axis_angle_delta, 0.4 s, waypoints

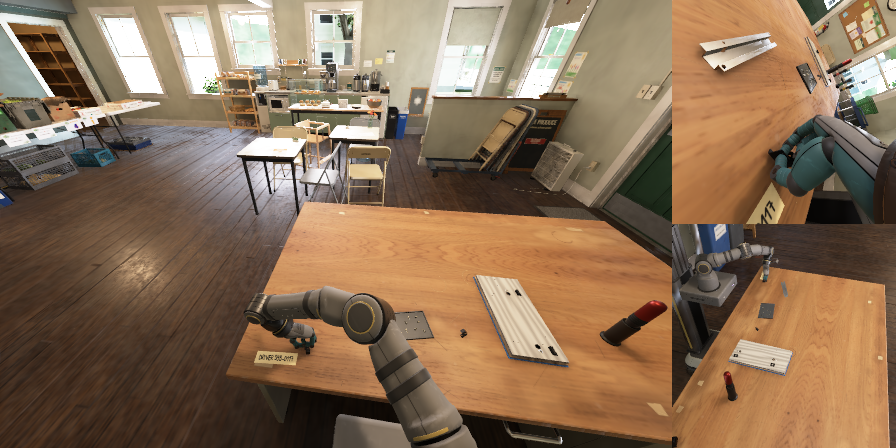R 342 309 8, -20 -5 -98, 24 -97 0, 0, tips 15 33 90, 16 43 91, 6 37 57. Base. Camera 26 171 732, 80 11 -59, 13 -99 0

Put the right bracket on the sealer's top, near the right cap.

position: 0.8 -0.1 1.2; rotation: 0.52 -0.86 0.01 1.1; gripper: 0.0; thumb: 0.0 0.3 -0.1; index: 0.1 -0.2 -0.1; middle: 0.0 0.0 0.0
base: 0.0 0.0 0.0
